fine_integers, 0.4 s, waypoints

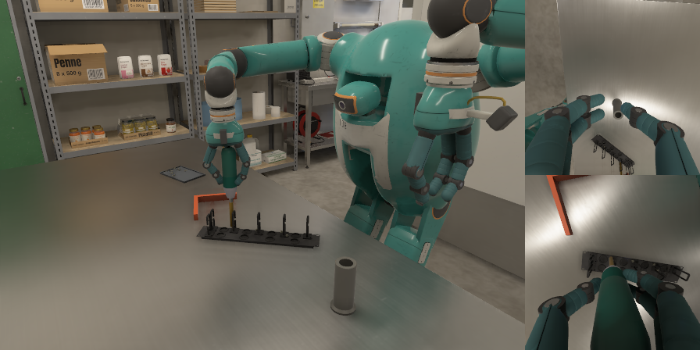R 500 -68 913, -3 3 -100, -87 50 4, 26, tips 0 -22 145, 12 22 146, -12 21 147. L 425 433 1041, 0 0 -100, 100 0 0, 22, tips 0 20 145, 12 -19 147, -12 -18 146. Base. Camera 883 732 1259, -48 -80 -36, -85 52 -2
50041,-6754,91274,15676,-27061,-581,2630,0,-2190,14451,1152,2172,14642,-1151,2128,14683,42477,43321,104072,22190,22213,8,2182,0,2028,14504,1152,-1884,14657,-1151,-1844,14622,0,0,0

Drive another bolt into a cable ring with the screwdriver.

50205,-7042,91227,15649,-27022,-965,1178,0,429,13331,1151,-154,13705,-1152,-47,13794,42456,43323,104107,22189,22212,11,2195,0,1949,14500,1151,-1856,14652,-1151,-1855,14617,4,14,0
